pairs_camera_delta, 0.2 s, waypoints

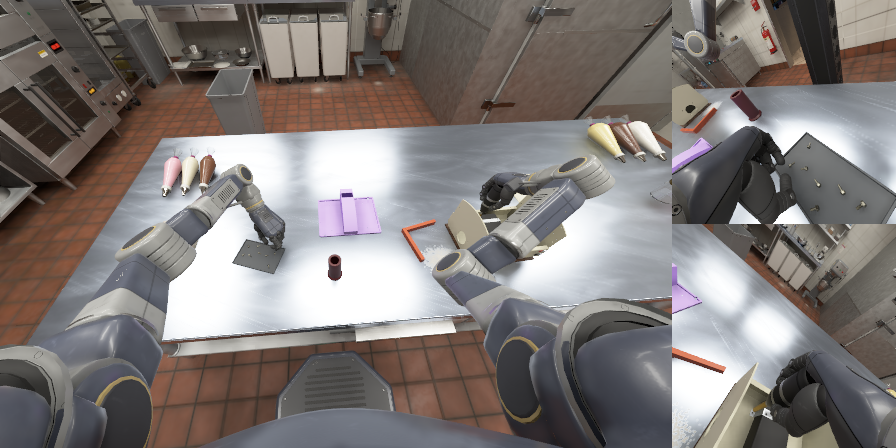R 464 -65 676, 1 57 82, -8 -82 57, 26, tips 16 28 123, 24 68 125, 5 71 124, -10 43 56, -21 42 51. L -217 73 742, -8 71 70, -83 -44 35, 5, tips 17 -32 106, 18 -61 108, 6 -43 74, -10 -41 66, -21 -39 59. Base. Camera 671, 0 -59 -81

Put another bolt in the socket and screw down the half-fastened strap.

R: position x=+5 y=+6 z=+7 rotation rx=+0.1 ry=+0.0 rz=+0.0 grip=-15 thumb thumb_x=+3 thumb_y=+30 thumb_z=-12 index index_x=-2 index_y=-13 index_z=-4 middle middle_x=+0 middle_y=-18 middle_z=-8 ring ring_x=-1 ring_y=+0 ring_z=+0 little little_x=+1 little_y=-1 little_z=+0 | L: position x=+0 y=+0 z=+0 grip=-1 thumb thumb_x=+0 thumb_y=+0 thumb_z=+0 index index_x=+0 index_y=+0 index_z=+0 middle middle_x=+0 middle_y=+0 middle_z=-1 little little_x=+0 little_y=+0 little_z=+0 | base forward=+0 left=+0 turn_left=+0.0
